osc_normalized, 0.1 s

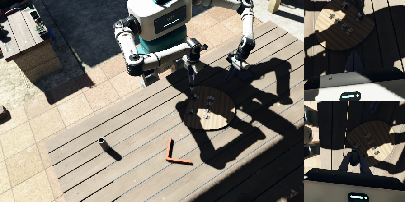R 386 -29 175, 0 0 -100, 100 0 0, 31. L 444 183 64, 2 -44 -90, -100 -4 0, 2. Base. Camera 1113 -584 1287, -54 21 -81, 51 85 -12

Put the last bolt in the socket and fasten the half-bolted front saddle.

[0.000, 0.000, 0.000, 0.000, 0.000, 0.000, 0.66, 0.000, -0.148, 0.009, -0.107, -0.006, -0.008, 1.00, 0.000, 0.000, 0.000]
